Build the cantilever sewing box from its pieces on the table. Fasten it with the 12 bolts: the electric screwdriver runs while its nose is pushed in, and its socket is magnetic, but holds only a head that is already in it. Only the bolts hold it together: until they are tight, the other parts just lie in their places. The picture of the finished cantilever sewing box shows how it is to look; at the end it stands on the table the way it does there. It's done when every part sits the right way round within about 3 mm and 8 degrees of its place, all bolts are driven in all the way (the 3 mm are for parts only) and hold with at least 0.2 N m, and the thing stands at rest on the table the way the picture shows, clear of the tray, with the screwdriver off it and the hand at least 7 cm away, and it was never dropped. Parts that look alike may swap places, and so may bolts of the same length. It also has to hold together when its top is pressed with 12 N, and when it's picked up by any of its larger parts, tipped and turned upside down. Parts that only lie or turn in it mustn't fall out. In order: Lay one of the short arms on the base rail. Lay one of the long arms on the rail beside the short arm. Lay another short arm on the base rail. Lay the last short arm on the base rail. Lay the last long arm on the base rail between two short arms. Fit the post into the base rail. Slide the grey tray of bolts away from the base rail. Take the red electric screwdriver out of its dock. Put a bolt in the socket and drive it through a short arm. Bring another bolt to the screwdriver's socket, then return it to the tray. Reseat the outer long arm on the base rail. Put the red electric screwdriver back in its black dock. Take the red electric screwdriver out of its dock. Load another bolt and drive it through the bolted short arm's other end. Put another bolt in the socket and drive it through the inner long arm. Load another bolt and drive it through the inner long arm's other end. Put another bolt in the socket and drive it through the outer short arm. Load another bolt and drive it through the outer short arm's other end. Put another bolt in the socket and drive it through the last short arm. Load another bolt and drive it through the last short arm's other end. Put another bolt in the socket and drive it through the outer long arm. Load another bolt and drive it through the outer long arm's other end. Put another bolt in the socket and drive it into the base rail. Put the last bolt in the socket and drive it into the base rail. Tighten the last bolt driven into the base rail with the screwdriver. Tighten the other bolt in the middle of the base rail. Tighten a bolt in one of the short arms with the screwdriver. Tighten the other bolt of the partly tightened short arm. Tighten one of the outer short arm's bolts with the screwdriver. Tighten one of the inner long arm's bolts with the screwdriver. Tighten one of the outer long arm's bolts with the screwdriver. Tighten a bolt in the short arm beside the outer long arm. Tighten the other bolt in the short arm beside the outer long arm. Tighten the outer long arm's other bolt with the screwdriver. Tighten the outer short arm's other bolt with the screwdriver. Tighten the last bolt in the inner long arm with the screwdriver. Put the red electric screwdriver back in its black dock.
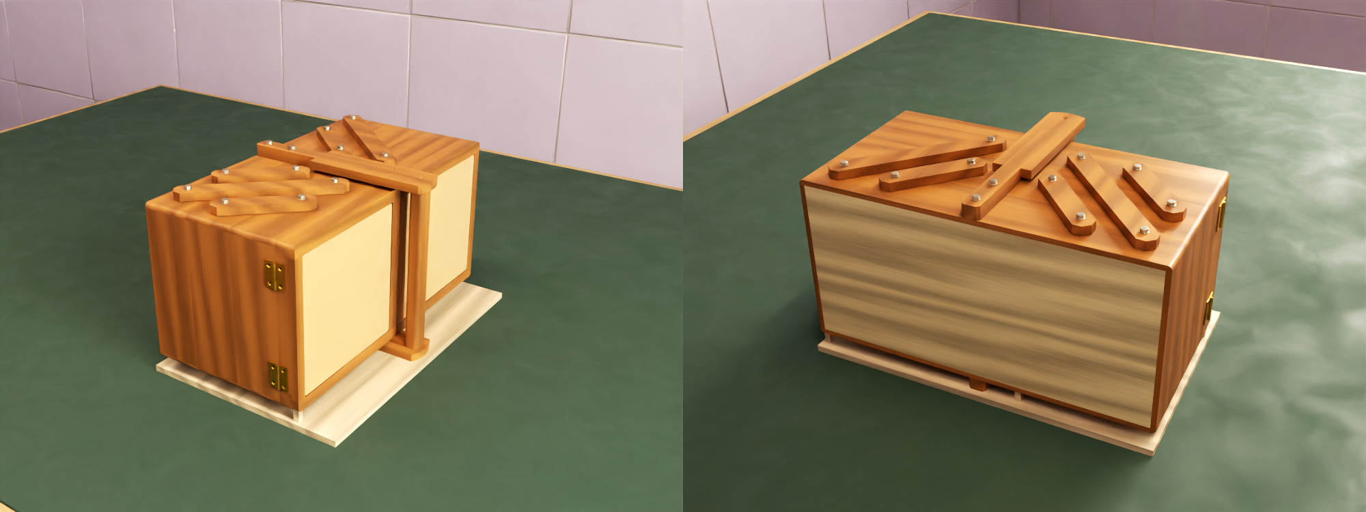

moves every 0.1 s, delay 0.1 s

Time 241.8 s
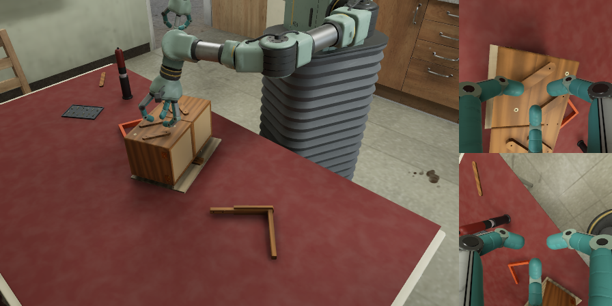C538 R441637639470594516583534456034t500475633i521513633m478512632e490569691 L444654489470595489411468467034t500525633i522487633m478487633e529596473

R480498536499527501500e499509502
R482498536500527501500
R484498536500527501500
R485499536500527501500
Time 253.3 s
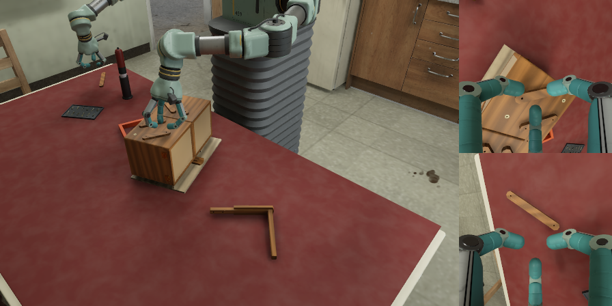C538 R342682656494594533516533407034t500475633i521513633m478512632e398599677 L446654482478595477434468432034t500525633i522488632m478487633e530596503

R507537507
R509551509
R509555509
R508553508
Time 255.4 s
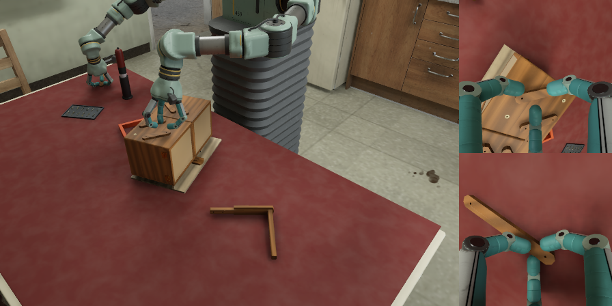C538 R345709660494595532515532407017t500485629i516506631m484506631e400615672 L446654482478595477434468432034t500525633i522488632m478487633e530596503

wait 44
Rt500498501i495501498m505501498
R502498501t500499500i493500497m507500497
hold
Rt500501500
hold
Rm508499496
hold
hold
hold
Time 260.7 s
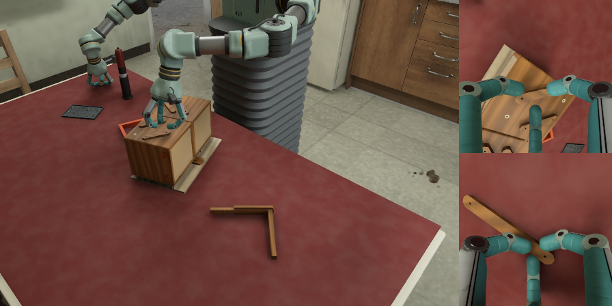C538 R345709660494595532515532407017t500485629i516506631m484506631e400615672 L446654482478595477434468432034t500525633i522488632m478487633e530596503

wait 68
R502497500 L506498501
R502494500 L512497501
R502486500 L525493502501500500500
R502476500 L539490503
R502465500 L552486504502500501500
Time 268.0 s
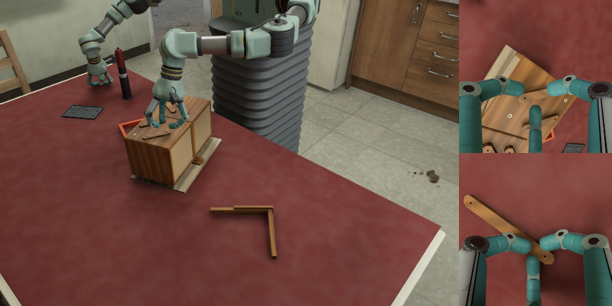C538 R345708660494595532515533407017t500485629i516506631m484506631e400615672 L448654483478595477434468432034t500525633i522488632m478487633e533595502

R503457500 L560483506502500501500
R503451499500499500500 L563482508502500501500
R503449496500498500500 L564482509
R505447489500496499500e498468507 L563482510502500500500
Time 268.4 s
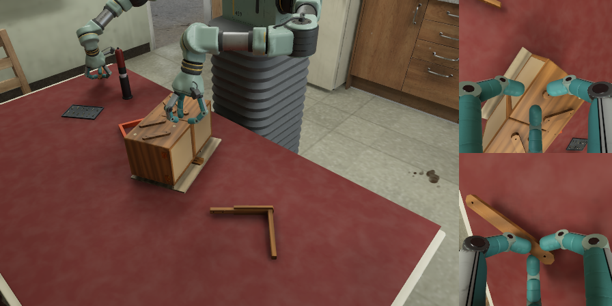C538 R345698659494595532515532407017t500485629i516506631m484506631e399607677 L464650484477595479434469432034t500525633i522488632m478487633e549593498

R508446480499493499500 L564482510
R512444471499490499500 L565482511501500500500
R515443465498488499500 L566483513
R517443462498487498500 L566483514
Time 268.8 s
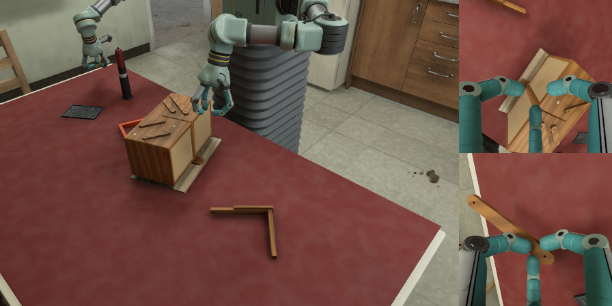C538 R346682655493595531521531407017t500485629i516506631m484506631e398598681 L483645486477595480434469431034t500525633i522488632m478487633e568591496

R517443460498487498500 L565484516499500499500
R517445459498486498500 L562485517
R517446457498486499500 L558485517498500499500
R519451453497485499500 L550488515
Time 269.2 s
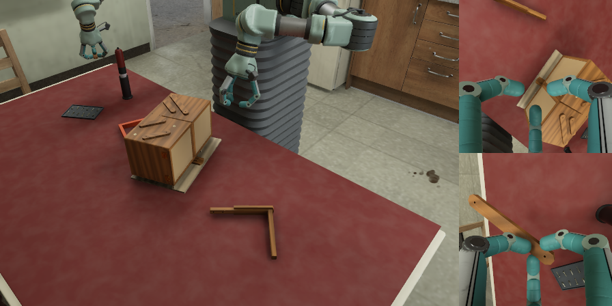C538 R350666643490596527534529410017t500485629i516506631m484506631e398589680 L502640490476595479434469432034t500525633i522488632m478487633e586589498

R521459448497483498500 L539490512499500499500
R524469443497481498500 L527494508
R526478440497479498500 L515496505
R528484438498479499500
